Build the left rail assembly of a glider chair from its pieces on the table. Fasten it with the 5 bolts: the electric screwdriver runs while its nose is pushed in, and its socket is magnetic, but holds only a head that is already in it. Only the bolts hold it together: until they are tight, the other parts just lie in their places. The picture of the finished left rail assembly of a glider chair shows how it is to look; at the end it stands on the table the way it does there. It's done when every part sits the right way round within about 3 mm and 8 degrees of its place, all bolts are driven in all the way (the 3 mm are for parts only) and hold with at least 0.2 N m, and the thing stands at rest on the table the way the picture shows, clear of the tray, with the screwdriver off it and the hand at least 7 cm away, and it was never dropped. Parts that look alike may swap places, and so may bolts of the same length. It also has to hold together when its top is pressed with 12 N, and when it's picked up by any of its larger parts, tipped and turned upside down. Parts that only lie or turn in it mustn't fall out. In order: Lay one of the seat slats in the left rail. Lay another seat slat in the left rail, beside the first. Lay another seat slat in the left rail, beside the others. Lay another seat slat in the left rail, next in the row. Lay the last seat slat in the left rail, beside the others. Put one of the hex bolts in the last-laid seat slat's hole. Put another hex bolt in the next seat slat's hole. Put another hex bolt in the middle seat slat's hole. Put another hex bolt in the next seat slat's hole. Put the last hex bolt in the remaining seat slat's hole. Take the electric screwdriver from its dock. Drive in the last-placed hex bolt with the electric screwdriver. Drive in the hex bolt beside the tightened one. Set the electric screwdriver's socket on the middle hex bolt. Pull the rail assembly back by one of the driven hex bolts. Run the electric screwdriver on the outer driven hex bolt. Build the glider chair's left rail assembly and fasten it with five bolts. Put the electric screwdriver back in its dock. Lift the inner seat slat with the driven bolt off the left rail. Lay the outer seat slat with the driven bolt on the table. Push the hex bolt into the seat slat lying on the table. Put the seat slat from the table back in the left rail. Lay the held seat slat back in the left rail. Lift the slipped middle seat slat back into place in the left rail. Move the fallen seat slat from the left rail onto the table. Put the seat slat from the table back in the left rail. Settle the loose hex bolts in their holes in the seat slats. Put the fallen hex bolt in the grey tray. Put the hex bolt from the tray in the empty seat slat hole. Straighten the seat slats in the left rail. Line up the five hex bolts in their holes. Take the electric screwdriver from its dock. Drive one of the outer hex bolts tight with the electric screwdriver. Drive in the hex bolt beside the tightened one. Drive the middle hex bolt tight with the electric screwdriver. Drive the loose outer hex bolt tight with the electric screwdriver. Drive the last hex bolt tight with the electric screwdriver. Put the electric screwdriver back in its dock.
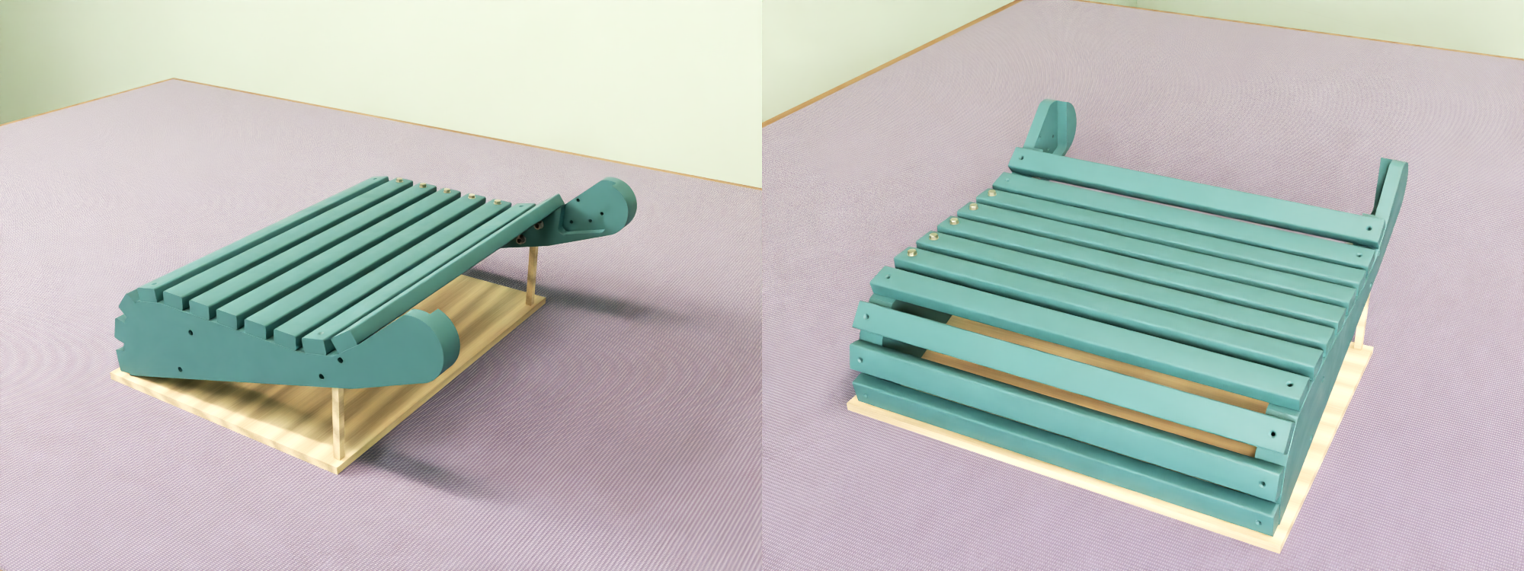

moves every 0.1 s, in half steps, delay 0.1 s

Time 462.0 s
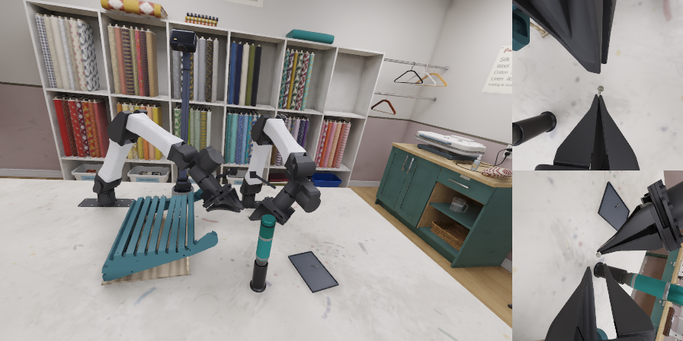C522 R495600420573561469555421473016 L501608417446583486537538585001

hold
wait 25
R518498495
R522502496
R526508495499502496500
R533516493499500496500
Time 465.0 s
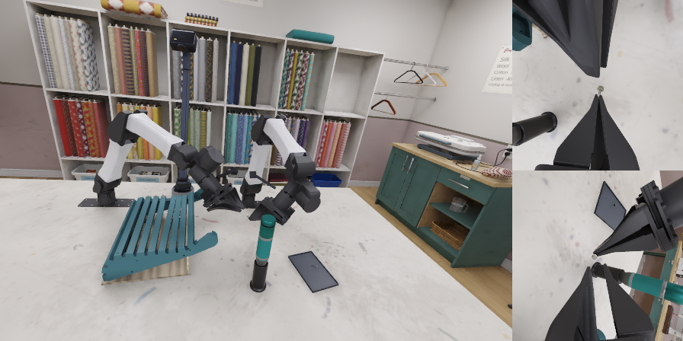C522 R495599419573560468554420473016 L501608417445582486536539585001

R538522492
R540524491501500496500
R536520492
R531514493
R527504493
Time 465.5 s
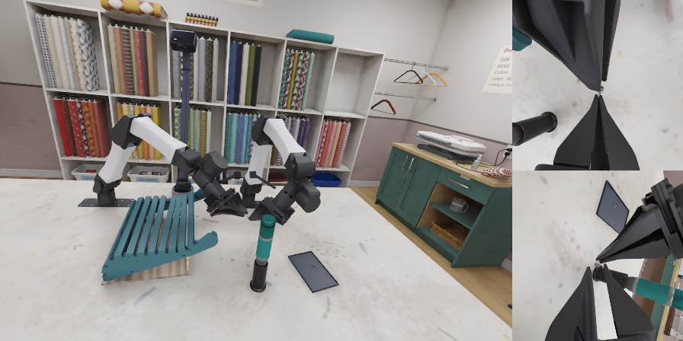C522 R498603418573561468554421473016 L501608417445582486536539585001

hold
hold
R520496497
hold
R517500499500500494484
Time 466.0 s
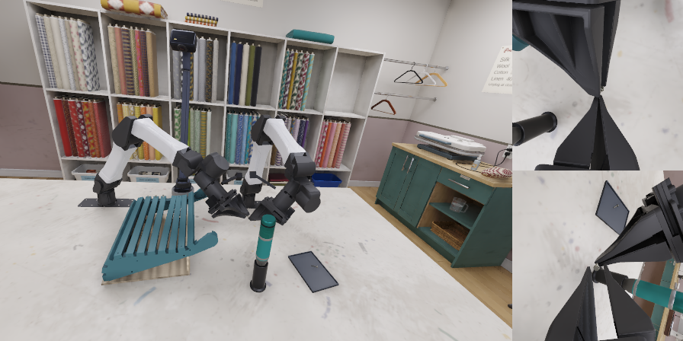C522 R499603418573560468554420473016 L501608417445582486536539585001

hold
hold
hold
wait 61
L491492502498500501514
L489492501498498501513
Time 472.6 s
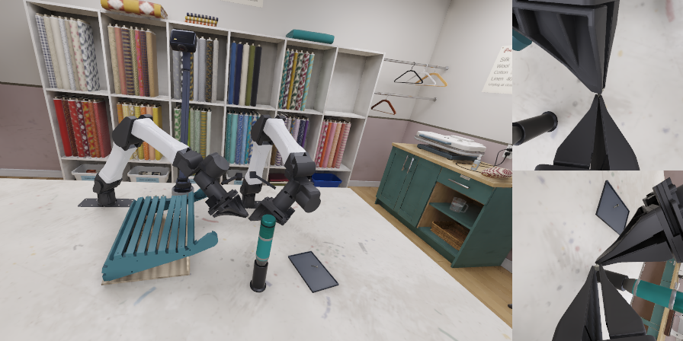C522 R499603418573561468554420473006 L501608416445583485536539585001

L491490502
R515500500501500496500 L500484500496500501500
L510480501
L522476502499502498500
R506494500501500498500 L536472506499504496500
R492474498500498500500 L545468511498512493500
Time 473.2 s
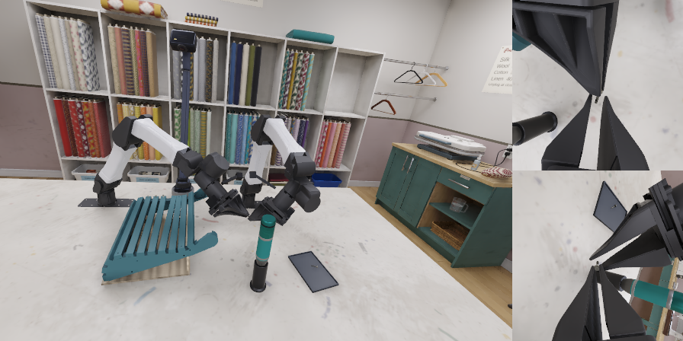C522 R500603418574559468553420473006 L501608417446583485536539585014

R471456498499494504500 L550478513495520488500
R445446503498488514500 L551500517490532485500
R414434514498482522500 L547522516487544480500
R384418526497474530500 L545534517484552477500
R369412534499472533500 L544540515482556476500
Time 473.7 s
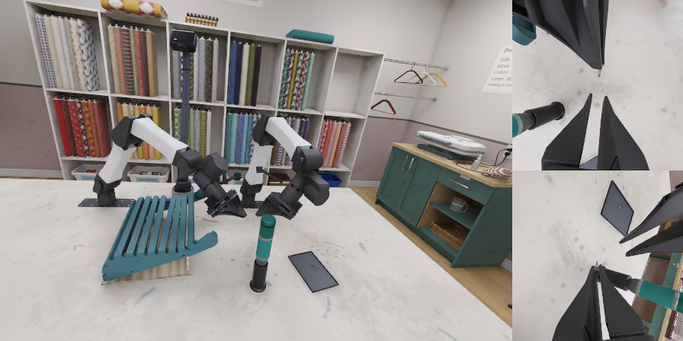C522 R496604418571564470558423473006 L507604417449584485544541580014

R370428545501470534500 L541536510481552478500
R378458554504470537500 L536532506483548480500
R384492560508472538500 L532528503485544481500
R383512564509472540500 L533528501485542481500
R371512570510470543500 L537530501483546480500
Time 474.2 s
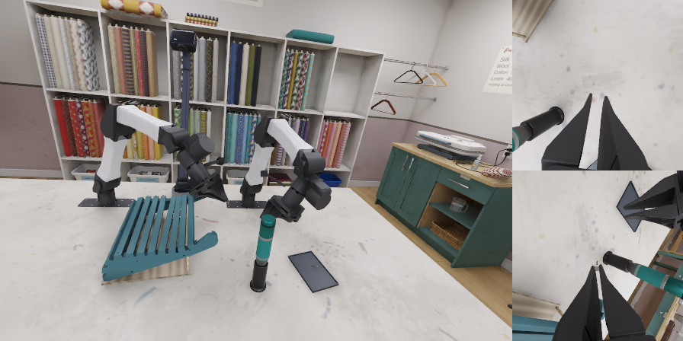C522 R479593422564574477572433482006 L512608420453588490565542563014

R355504580512466545500 L542534498481552478500
R343498595513460548500 L547536497480558477500
R336500604517456549500 L552540494478562475500
R330508610518454551500 L554538493478564475500
R327518614520454552500 L557538490478566475500
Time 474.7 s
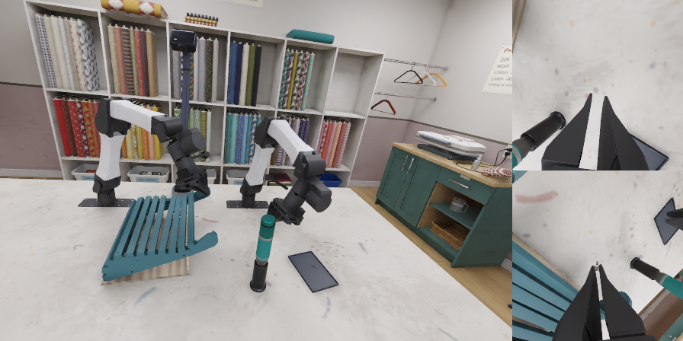C522 R462594432550586489586450492006 L516612421459591493581540543014

R326528609522456554500 L558536488478566475500
R332530605524456553500 L559534484480568475500
R348530593523460549500 L559534482480568475500
R371532577524466545500 L558532480482568476500
R402540557523474542500 L559530478482568476500
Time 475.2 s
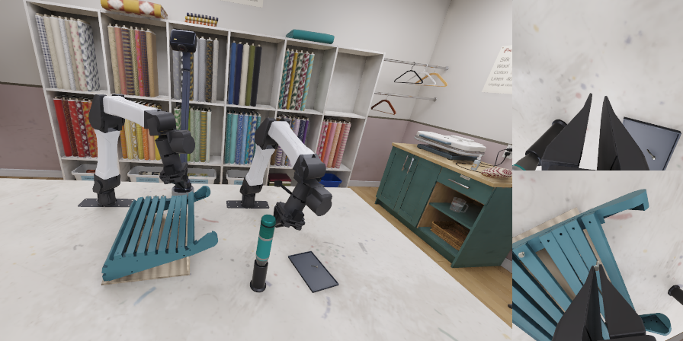C522 R438599446526596505596474507006 L523617421467594496593533513014

R432544540521480535500 L557528475484568477500
R459538527517486528500 L558526471484568477500
R475536520514490523500 L559526469484570477500
L558526467484570477500
L558524465486570477500
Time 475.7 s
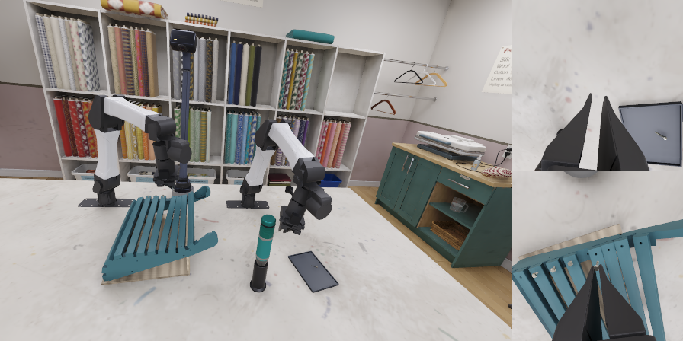C522 R427604452508599515598490515006 L531621420476597498595523480014

L557522463486570477500
R492510512 L556522460488570476500
L554520458490568476500
L553518455490568476500
L553516453492568477500
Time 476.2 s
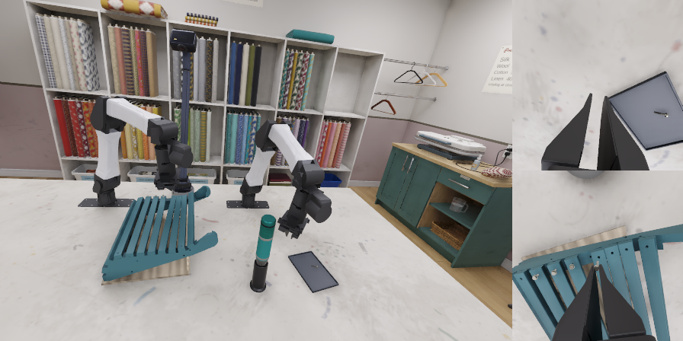C522 R427605452505599516599492515006 L538624416485599498585512449014

L552514451492568477500
L553512447493570475500
L552510444493570475500
L549510441493570475500
L547508439495570476500
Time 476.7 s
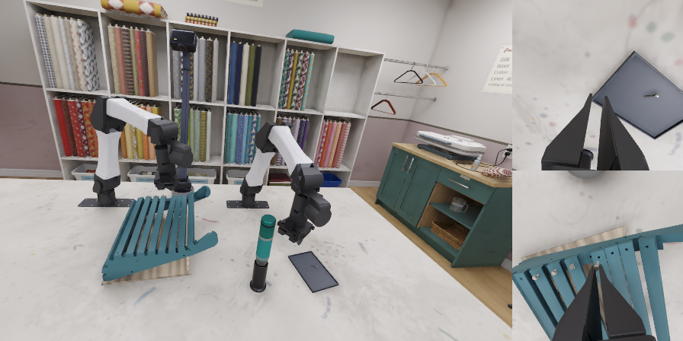C522 R427605452505599516599492515006 L544626411495600498565502424014

L546508436495570476500
L544508436495570474500
L543506433497568474500
L538506434497568474500
L536508435499566475500
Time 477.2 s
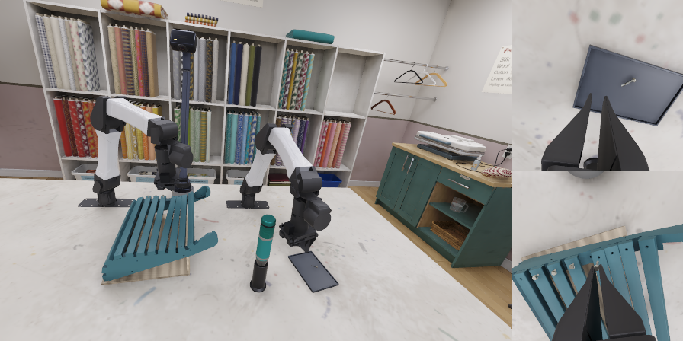C522 R427605452505599516599492515006 L550627404504600496537495407014

L533508439501562475500
L527506445500554477500
L522506454501544482500
hold
hold
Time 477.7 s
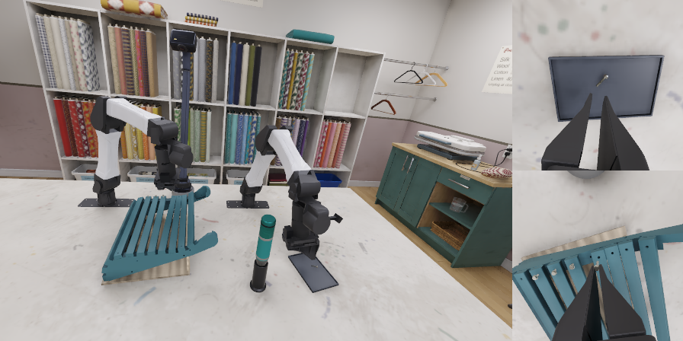C522 R427605452505599516599492515006 L554628397513599493508492401014

hold
hold
hold
hold
hold
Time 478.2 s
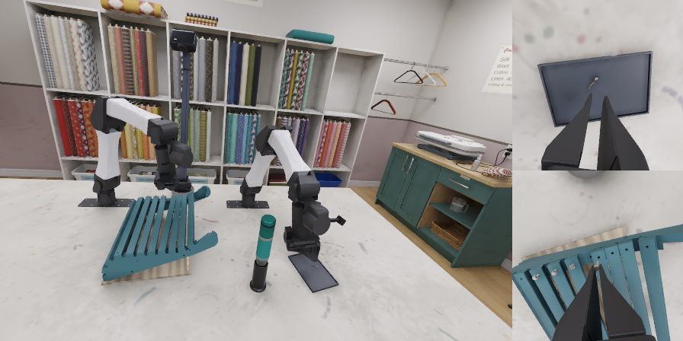C522 R427605452505599516599492515006 L555628396515598492500492400014

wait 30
R495506509505498504500
R500500506504504501500
R505496506504508499500
R507496506504510499500
R507496506504512499500
hold
hold
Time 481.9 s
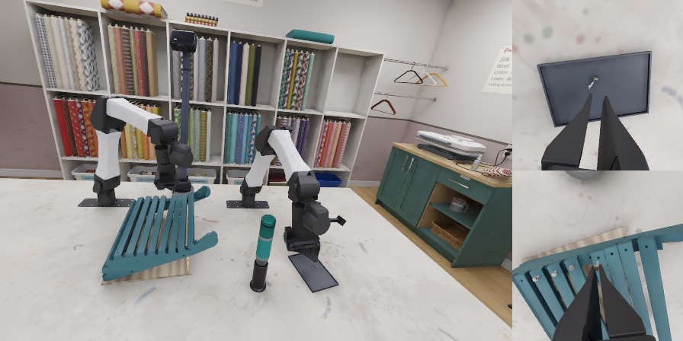C522 R427605452505598517599492513006 L555628395515598492500492400014

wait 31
R503500505
R502510501503502503500
R502520499504500507500
R501526498503500509500
R502532499505500510500
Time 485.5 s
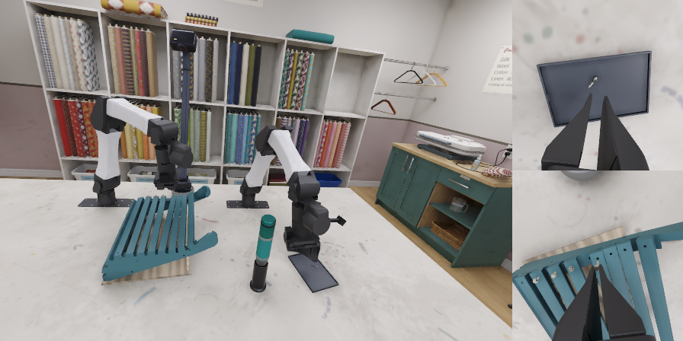C522 R427605452505598517599493511006 L555628395516598492500492400014

R502532499505500512500
R502528499505500510500
R502526499
R502524499504500507500
hold
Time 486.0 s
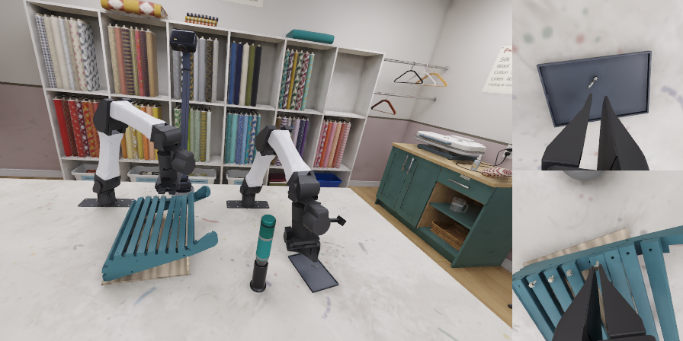C522 R427609452501598519599497511006 L555628395516598492500492400014

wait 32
R500506500502500501500
R498486499498500493500
R498472501495500488500
R498464501494500486500
R498460501
R498466501494500486500
hold
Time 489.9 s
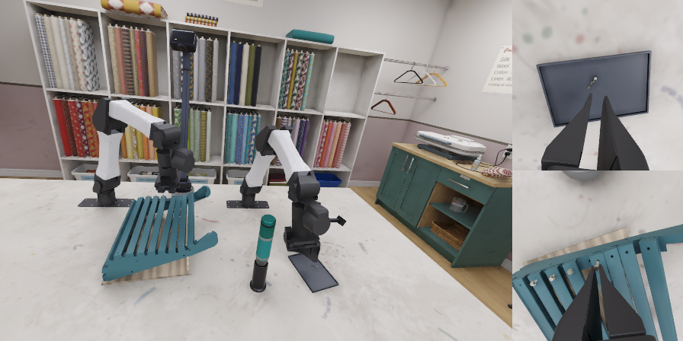C522 R427607452503598518599495511006 L555628395516598492500492400014

R498488501497500495500
hold
R498492501
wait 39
R499496498498502499500
R499500496496504501500
R500502494496506501500
hold
hold
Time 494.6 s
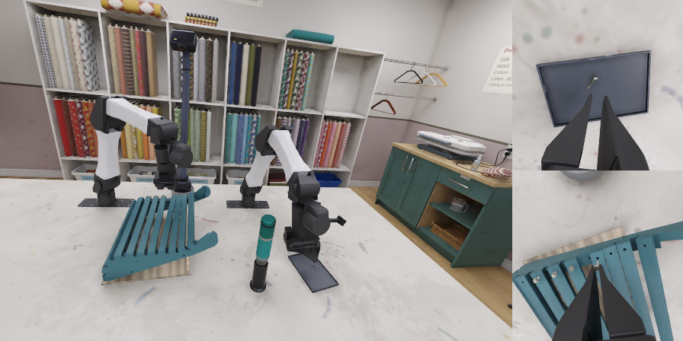C522 R427605452506598516599492510006 L555628395516598492500492400014

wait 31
R501500498
R502498501500502500500
R505496506502502499500
hold
R505496506503504497500
hold
hold
hold
hold
hold
hold
R503496503
hold
hold
hold
hold
hold
hold
hold
hold
hold
hold
hold
hold
hold
hold
hold
hold
hold
hold
hold
hold
hold
hold
hold
hold
hold
hold
R503502503504500501500
R502514501503500505500
R500524500504500507500
R501530498505500512500
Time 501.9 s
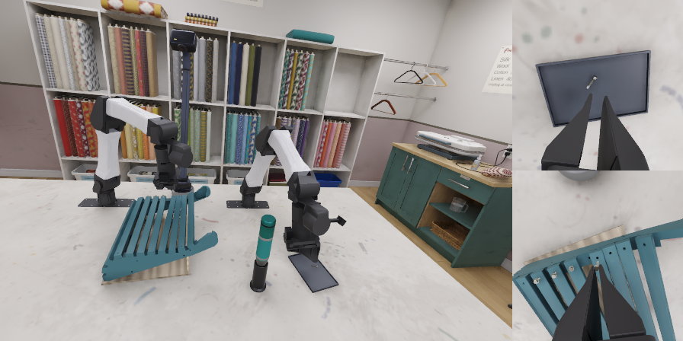C522 R427605452506599516599493509006 L555628395516598492500492400014

R501536498507500512500
R501536498507500512500
R502530501505500510500
R502526501505500510500
R502522501
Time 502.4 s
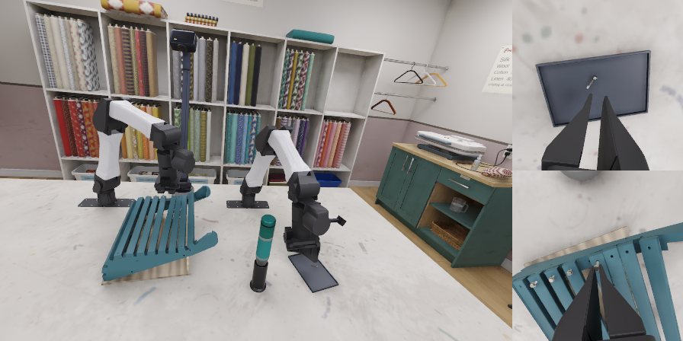C522 R427608452501598518600497508006 L555628395516598492500492400014

hold
hold
hold
hold
hold
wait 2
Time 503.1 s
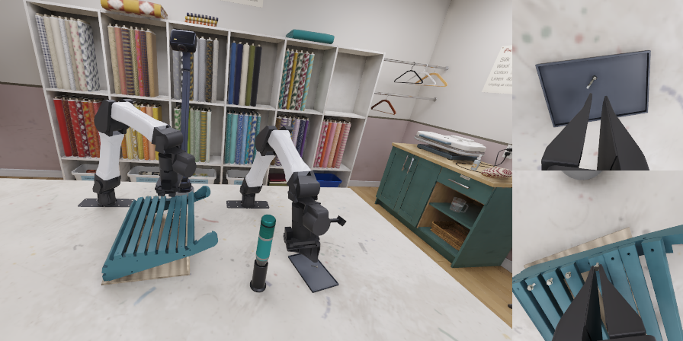C522 R427610452499598519600500509006 L555628395516598492500492400014

hold
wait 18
R497504497500492500500
R492502493497482497500
R488500492495474496500
R484502491495466494500
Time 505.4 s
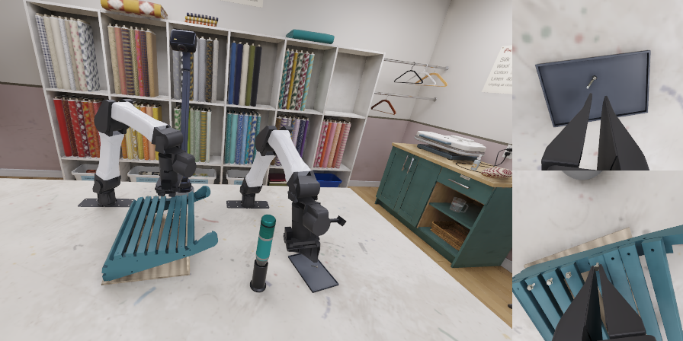C522 R427610452499598519600500509006 L555628395516598492500492400014

R483502489495462494500
R481502488495462494500
R484502489495468496500
hold
R492500491496484499500
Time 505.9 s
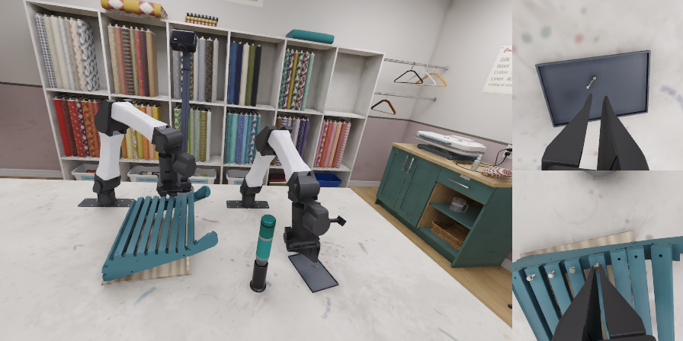C522 R425610451498598518597497525006 L555628395516598492500492400014

hold
R494500492
hold
hold
hold
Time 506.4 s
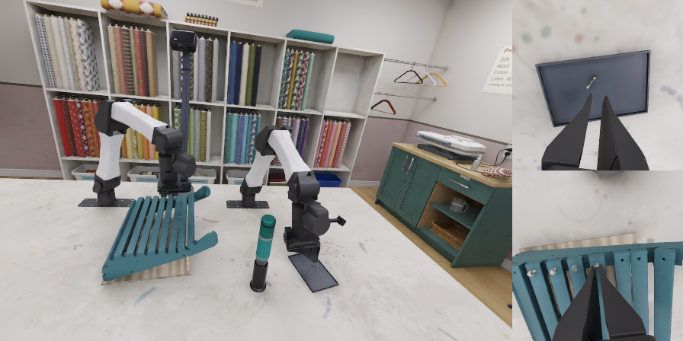C522 R425610451498598518595496530006 L555628395516598492500492400014

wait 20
R497500495498496499500
R500498500501496498500
R503496503503496497500
R503496505503494497500
hold
R503496505503494497500
hold
R503496503503496497500
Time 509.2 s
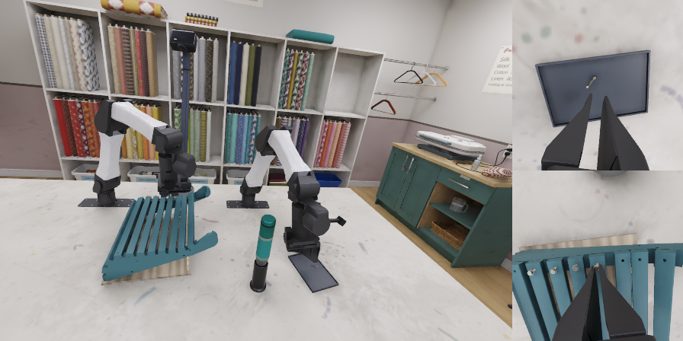C522 R425610451498598519595496532006 L555628395516598492500492400014

hold
hold
hold
R503496503
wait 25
R501500502502500499500
R500510500503500503500
R500516500502500507500
R500520500504500507500
R500522500
R501522498504500507500
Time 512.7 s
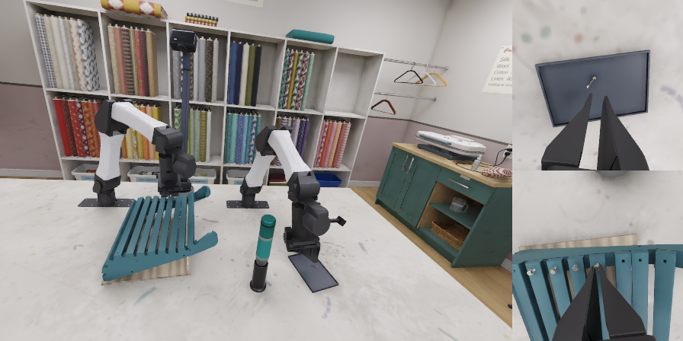C522 R424611451498598519594496533006 L555628395516598492500492400014

hold
hold
hold
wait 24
R500510500501500504515
R502506501501500502506
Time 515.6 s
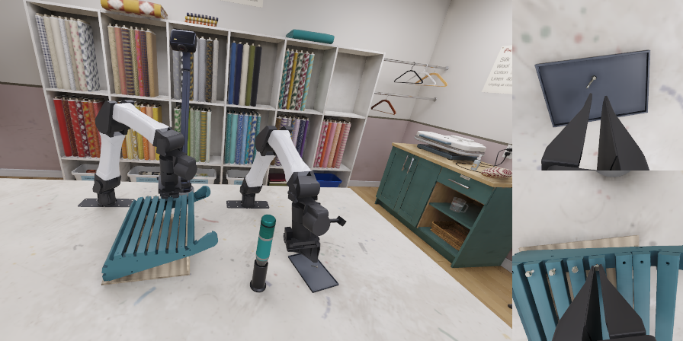C522 R424612451496598520595497532006 L555628395516598492500492400014

R502500501500500500500
R502498501
R501496498499500498500
R501484498498500493500
R501468498495500488500
R498450499491500481500
R498432501489500474500
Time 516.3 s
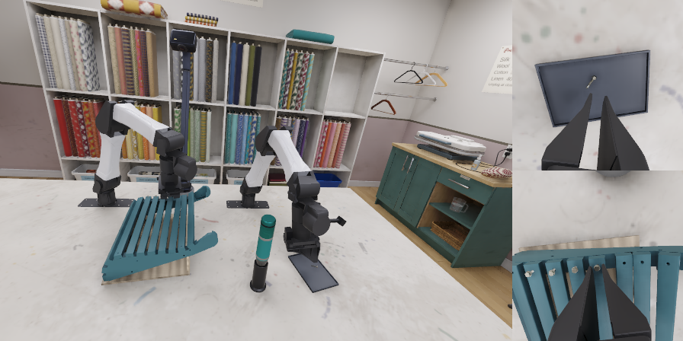C522 R424612451496598520595497532012 L555628395516598492500492400014

R498432501489500474500
hold
hold
hold
hold
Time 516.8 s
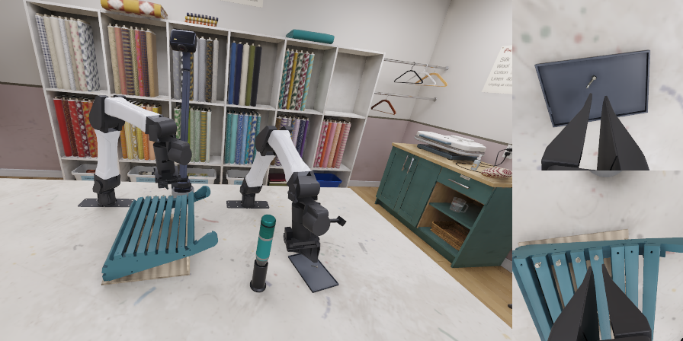C522 R424604451507599515594488533012 L555628395516598492500492400014

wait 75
L504514501502502499500
L503526509506500502500
L504538516510500503500
L503548520511500505500
L501558523514500508500
L501566525516500509500
L501564523516500509500
L498560520514502508500
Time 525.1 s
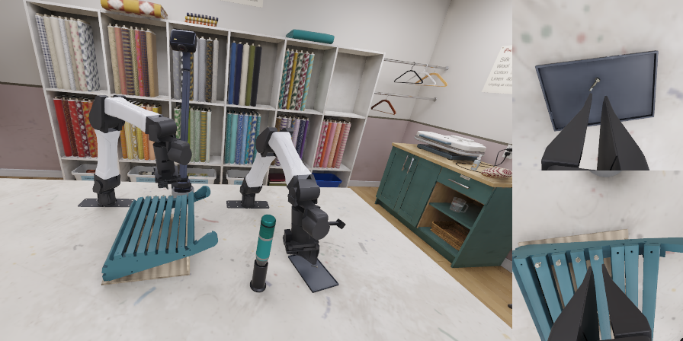C522 R424604451507599515594488533012 L555631396514599495500495400014

L495554517512502508500
L494546513510502507500
L497540512
hold
hold
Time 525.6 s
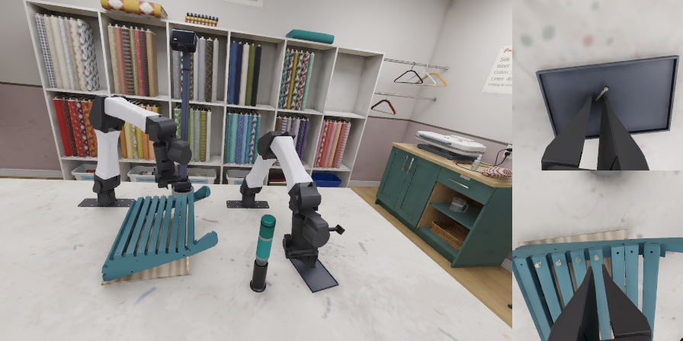C522 R424604451507599515594488533012 L556636398512599500501499400014

hold
hold
hold
hold
hold
hold
hold
hold
L498530508
L497524503505500504500
L498520501504500501486
L498518501
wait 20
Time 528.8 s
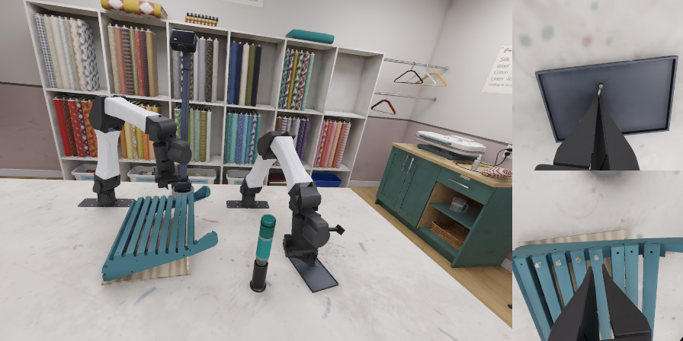C522 R424604451507599515594488533012 L555636398513599499500499400001

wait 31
R498494501499500498504 L499518504
R506488495493502494500 L501496498500500500500
R515482486486506490500 L503464490495500496500
R525474472477510485500 L497438489492498498500
R535466460469516478500 L490416491492494500500
R543454446458522471500 L480400498491484503500
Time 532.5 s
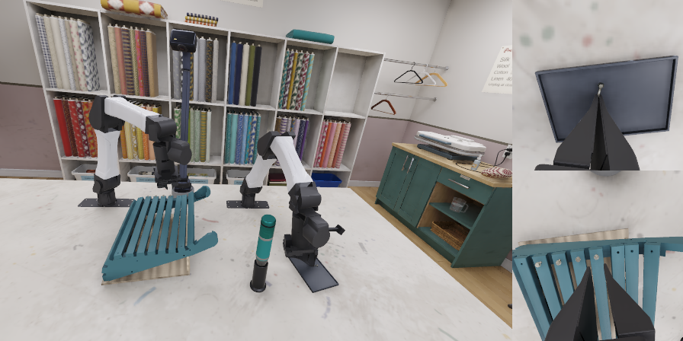C522 R425604451508599514594488532016 L555636398513599500500500400001

R548442437453528467500 L466392511491472508500
R549434431450532464500 L448400527492460512500
R551428427449534462500 L435414545497450518500
R551424427449536460500 L423430557500442523500
R551420427452538459500 L415438562503436526500
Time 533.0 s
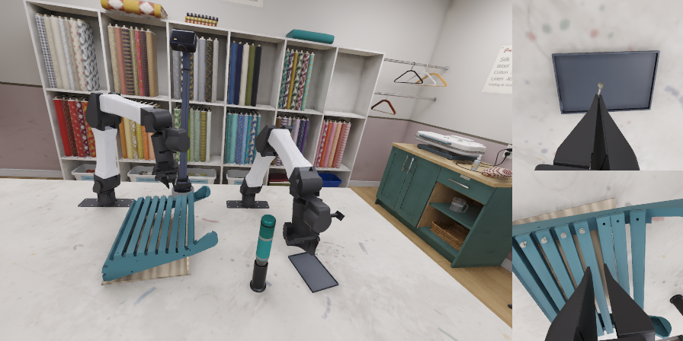C522 R429598443519598494596483524016 L552623398511599497511496401001

R550412429452540457500 L410442559503434526500
R548404429455540455500 L406442551501432525500
R545400432455540453500 L400442548501432525500
R542396435460540453500 L395444544503432526500
R535402444463536456500 L391446543503432526500
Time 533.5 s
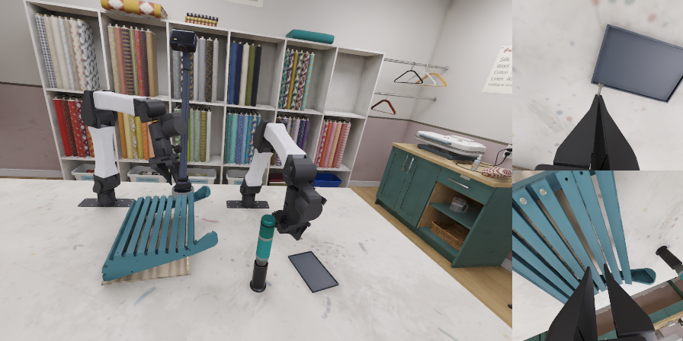C522 R434589434531590469595471512016 L540617407499600502540502409001

R529412452470530462500 L388450542505432526500
R523428463476524470500 L394458540507436525500
L404466536508444523500
L415474533510450522500
R512462489 L424480532511456520500
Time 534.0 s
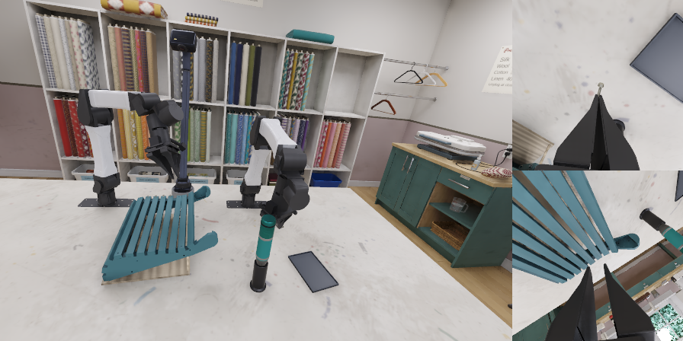C522 R438581428538579452591459504016 L524612413486599503566511425001

L420480533513456520500
L409478534516452523500
L394474535517446526500
L380468533521442529500
L372464531523440530500
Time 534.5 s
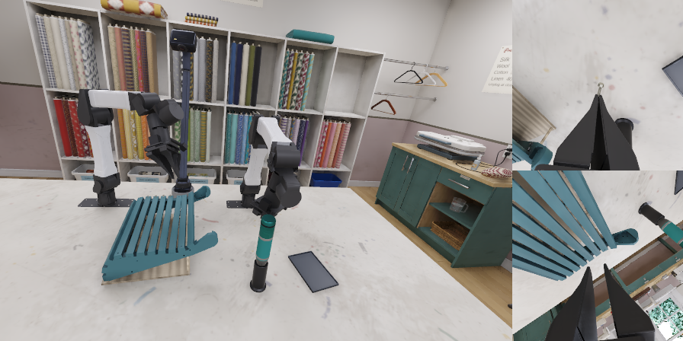C522 R438580427537578450591458502016 L513610416476597504578522442001

L368460530524438532500
L367460526526438533500
L369462520528438533500
L370462516530440534500
L369460513532442534500
